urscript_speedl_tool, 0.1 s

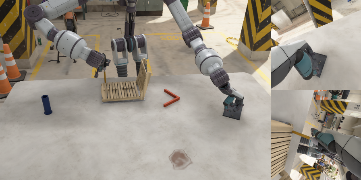R -148 804 1562, 74 43 52, -63 16 76, 0, tips 86 117 97, 31 58 100, 6 49 86. L 568 941 1224, -3 99 -13, -94 -7 -34, 1, tips 24 -43 133, 27 -74 135, 9 -54 93. Base. Camera 966, 0 54 84, 100 0 0

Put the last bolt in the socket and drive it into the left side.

speedl(in_tool([0.000, 0.000, 0.000, 0.00, 0.00, 0.00]), a=5) # right
rq_move(255) # right
set_thumb([0.000, 0.000, 0.000]) # right
set_index([0.000, 0.000, 0.000]) # right
set_middle([0.000, 0.000, 0.000]) # right
speedl(in_tool([0.000, 0.000, 0.000, 0.00, 0.00, 0.00]), a=5) # left
rq_move(253) # left
set_thumb([0.000, 0.000, 0.000]) # left
set_index([0.000, 0.000, 0.000]) # left
set_middle([0.000, 0.000, 0.000]) # left
set_base([0.000, 0.000, 0.00])
